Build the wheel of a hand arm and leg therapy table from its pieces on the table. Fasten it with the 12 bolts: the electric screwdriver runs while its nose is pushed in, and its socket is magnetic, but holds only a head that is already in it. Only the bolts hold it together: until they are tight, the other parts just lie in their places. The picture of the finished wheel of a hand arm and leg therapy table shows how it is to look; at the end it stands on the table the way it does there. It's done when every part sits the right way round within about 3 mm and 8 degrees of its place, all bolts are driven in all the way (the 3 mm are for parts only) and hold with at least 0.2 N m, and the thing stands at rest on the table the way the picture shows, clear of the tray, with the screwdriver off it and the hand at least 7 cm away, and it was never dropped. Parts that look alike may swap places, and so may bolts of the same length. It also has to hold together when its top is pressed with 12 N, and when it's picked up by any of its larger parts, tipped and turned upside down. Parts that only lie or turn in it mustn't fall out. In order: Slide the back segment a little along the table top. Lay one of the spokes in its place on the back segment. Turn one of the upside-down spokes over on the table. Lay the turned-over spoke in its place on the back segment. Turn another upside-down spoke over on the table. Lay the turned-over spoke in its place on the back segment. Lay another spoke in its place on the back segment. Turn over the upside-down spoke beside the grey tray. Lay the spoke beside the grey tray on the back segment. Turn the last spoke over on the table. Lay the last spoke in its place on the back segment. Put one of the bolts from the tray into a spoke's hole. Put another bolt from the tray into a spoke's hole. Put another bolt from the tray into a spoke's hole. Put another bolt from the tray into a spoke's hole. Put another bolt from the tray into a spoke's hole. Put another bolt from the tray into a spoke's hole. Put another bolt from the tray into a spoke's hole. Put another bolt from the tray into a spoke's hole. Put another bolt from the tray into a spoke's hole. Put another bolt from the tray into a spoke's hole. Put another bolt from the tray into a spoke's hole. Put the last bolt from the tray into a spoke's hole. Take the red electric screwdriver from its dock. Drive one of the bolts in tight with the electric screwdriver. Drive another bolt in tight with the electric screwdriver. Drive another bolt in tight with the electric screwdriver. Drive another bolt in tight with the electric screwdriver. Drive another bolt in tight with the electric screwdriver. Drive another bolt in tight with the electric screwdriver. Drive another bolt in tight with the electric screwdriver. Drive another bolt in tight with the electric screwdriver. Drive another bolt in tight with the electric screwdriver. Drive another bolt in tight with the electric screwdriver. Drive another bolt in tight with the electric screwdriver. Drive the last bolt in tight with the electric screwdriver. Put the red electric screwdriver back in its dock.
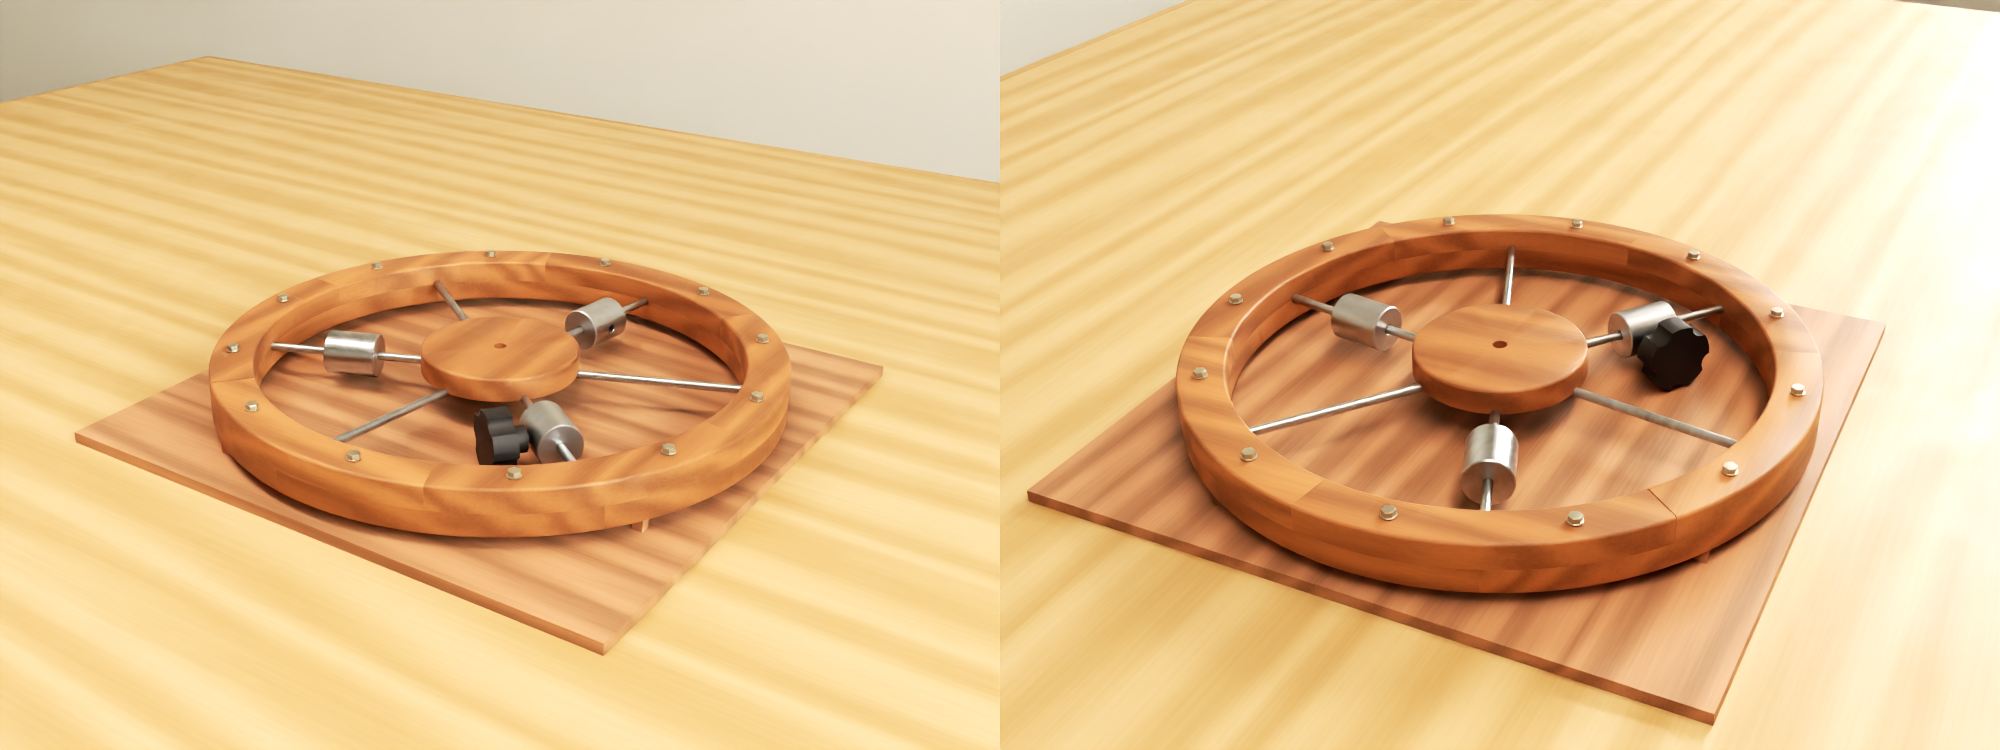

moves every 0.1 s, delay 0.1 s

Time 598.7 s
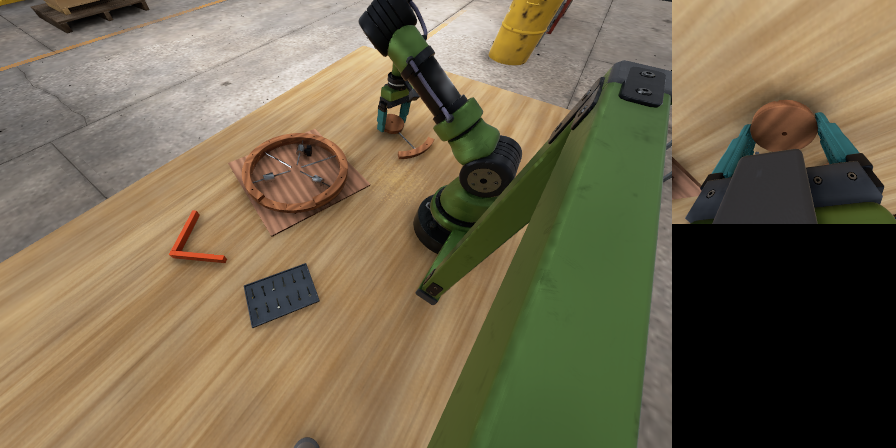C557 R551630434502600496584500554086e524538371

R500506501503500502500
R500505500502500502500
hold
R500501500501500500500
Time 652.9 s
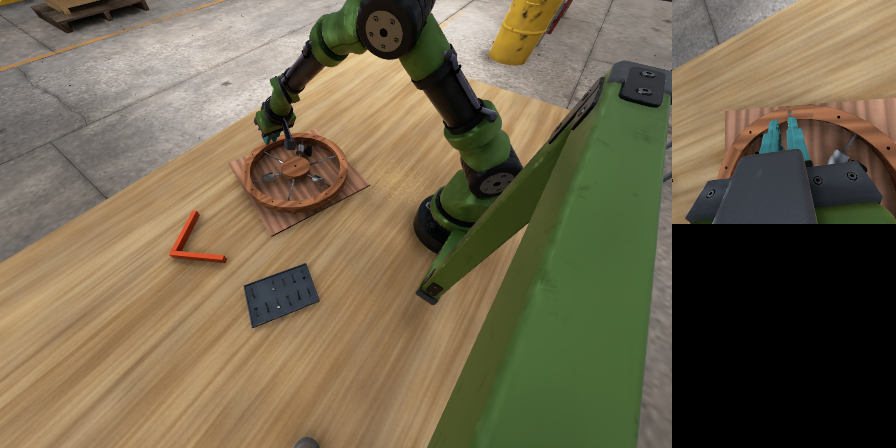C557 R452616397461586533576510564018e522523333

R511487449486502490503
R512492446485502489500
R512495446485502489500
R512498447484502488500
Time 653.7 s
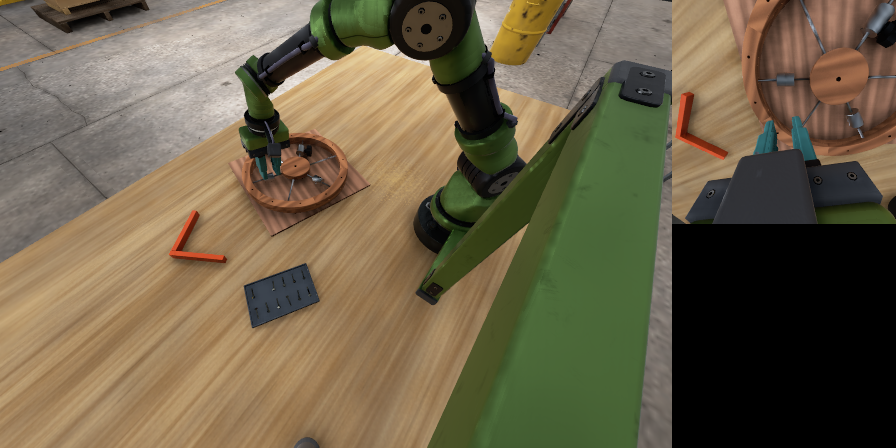C557 R462611352492599493583511554024e527519322

R512499450484502489500
R512498450484502489500
R512499450484502488500
R511500448484502488500
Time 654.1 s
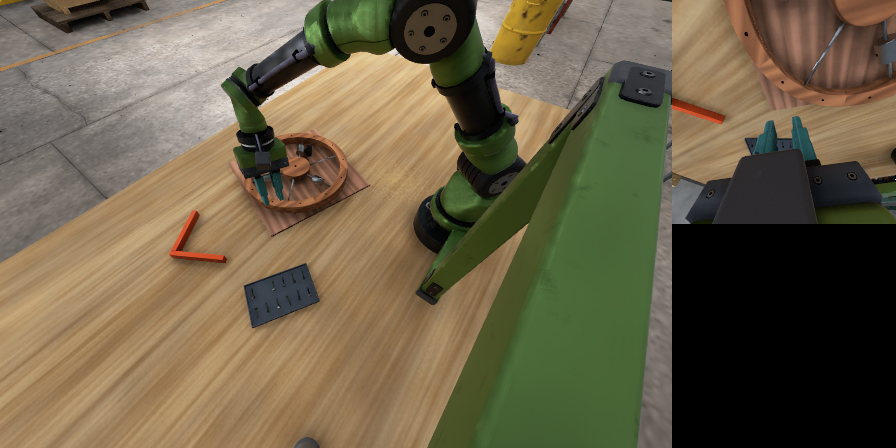C557 R468611327510594467587508549024e526520321

R511501447485502489500e493507493
R511503446485502490500
R511507447484502489500
R511510447484502489500
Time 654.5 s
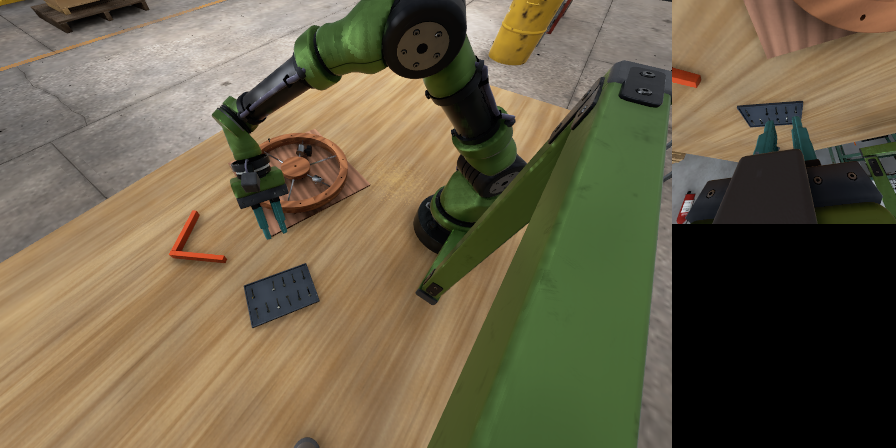C557 R472612307522583449589504545024e523523319

R511513448485502490500
R510517452487502491500e487514499
R508520460489502493500
R505520473493501496500
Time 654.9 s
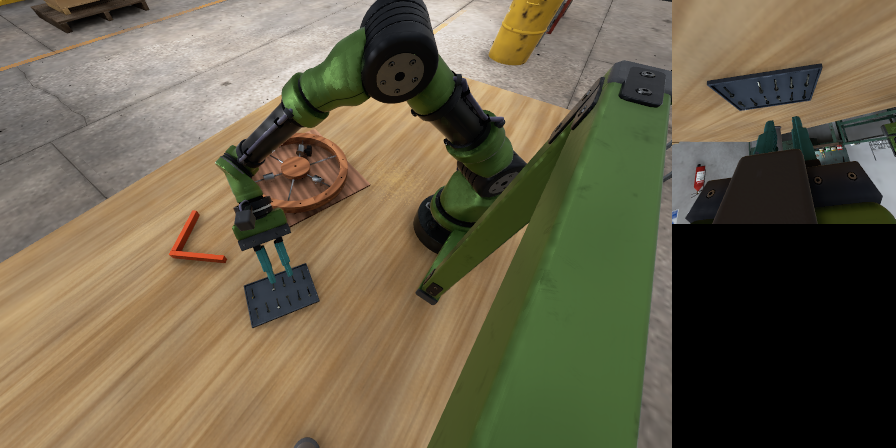C557 R476620285531567432591500542024e517529317

R503519486
R501513494
R500505499500500500500
R500501500
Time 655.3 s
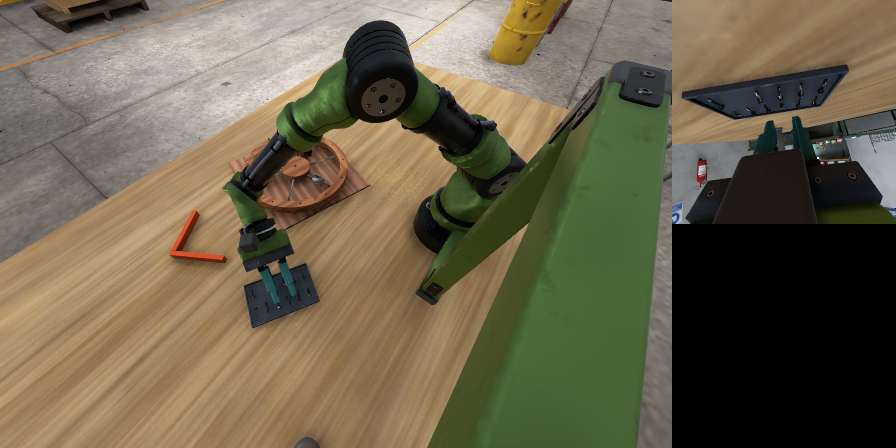C557 R477625282532566432591500542024e514533316

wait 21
R500500500500500500495
R501502500
R501504500500499500495
R501506500500499500495
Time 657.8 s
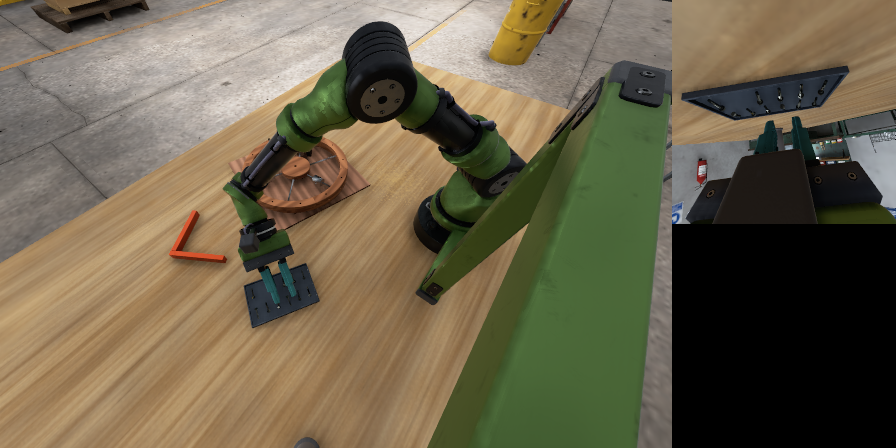C557 R477626282532566432591500542019e514533316

R500507501
R500507501
R500506500
R500505500
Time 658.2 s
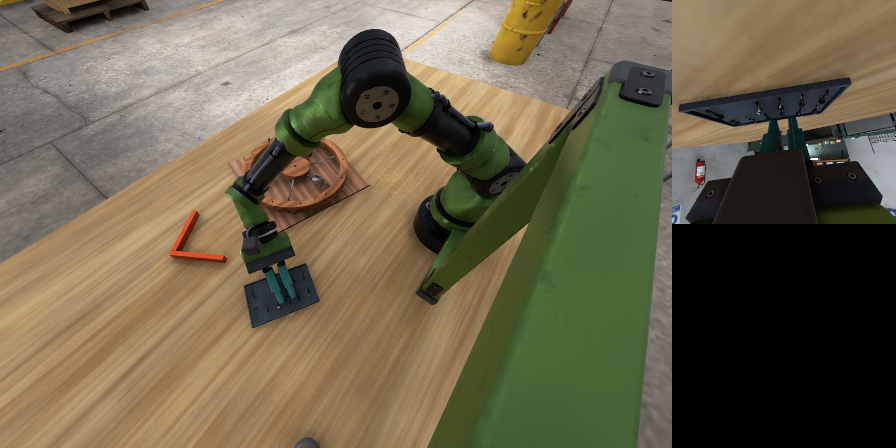C557 R477628282532566432590500543014e513535316

R500504500
R501503500500500500503
R501503500
hold
